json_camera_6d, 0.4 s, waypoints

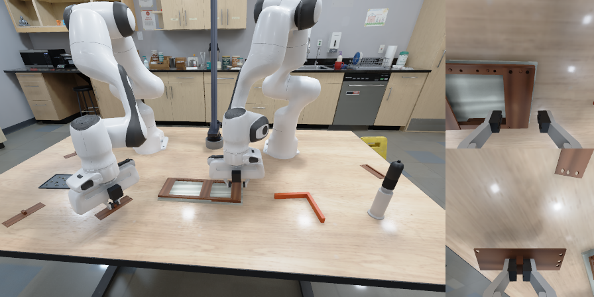R -355 178 676, 2 89 46, 57 -39 73, 7. L 53 134 791, 5 89 46, 100 -2 -8, 46. Camera 532, -1 -89 -46
{"right": {"position": [-0.355, 0.178, 0.676], "rotation": [-0.825, -0.241, 0.512, 0.565, -0.387, 0.729], "gripper": 0.007}, "left": {"position": [0.053, 0.134, 0.791], "rotation": [0.065, -0.463, 0.884, 0.997, -0.016, -0.081], "gripper": 0.046}}

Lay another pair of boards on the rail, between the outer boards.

{"right": {"position": [-0.265, 0.134, 0.740], "rotation": [-0.940, -0.103, 0.325, 0.336, -0.446, 0.829], "gripper": 0.000}, "left": {"position": [0.078, 0.085, 0.764], "rotation": [-0.416, -0.422, 0.806, 0.909, -0.230, 0.349], "gripper": 0.029}}
